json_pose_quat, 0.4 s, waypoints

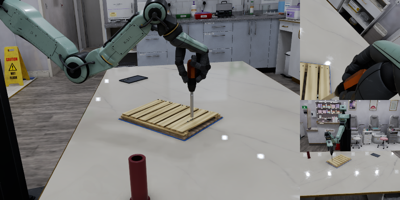R 775 1 188, 0 1 -100, 87 49 1, 19, tips 20 37 148, 31 74 150, 7 75 150, -14 52 67. Base. Camera 870 -999 445, -23 92 -32, 97 22 -5
{"arm": {"position": [0.775, 0.001, 0.188], "rotation": [0.000, 0.506, 0.863, 0.004], "gripper": 0.019, "thumb": [0.020, 0.037, 0.148], "index": [0.031, 0.074, 0.150], "middle": [0.007, 0.075, 0.150], "ring": [-0.014, 0.052, 0.067]}, "base": [0.000, 0.000, 0.000]}

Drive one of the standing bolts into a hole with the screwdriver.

{"arm": {"position": [0.775, 0.001, 0.189], "gripper": 0.004, "thumb": [0.025, 0.074, 0.132], "index": [0.027, 0.053, 0.141], "middle": [0.007, 0.056, 0.141]}}
